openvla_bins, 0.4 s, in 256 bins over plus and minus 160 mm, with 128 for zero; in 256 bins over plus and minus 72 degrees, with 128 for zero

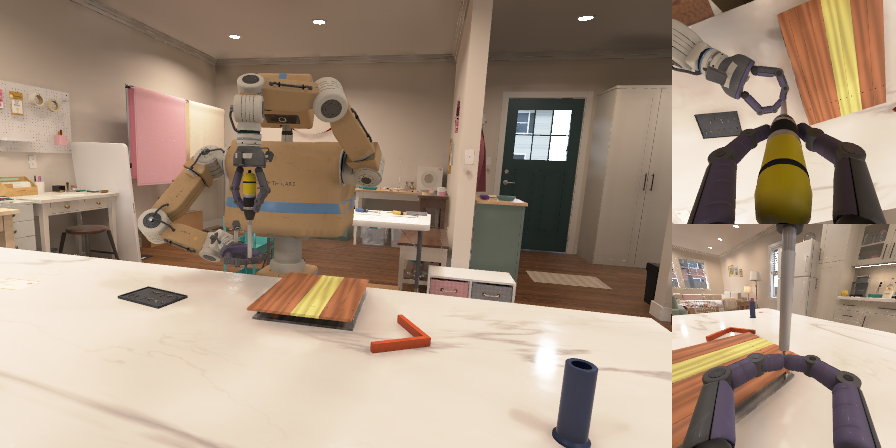R -219 98 1033, 52 17 -84, -85 5 -52, 0, tips 0 -7 130, 0 6 130. L -217 -45 1013, -3 99 16, 88 10 -46, 25, tips 0 21 145, 0 -20 146. Base. Camera 378, 4 -99 -16

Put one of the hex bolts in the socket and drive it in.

128 128 128 128 128 128 29 128 121 128 128 136 128 128 128 128 128 128 128 20 128 128 128 128 128 128 128 128 128
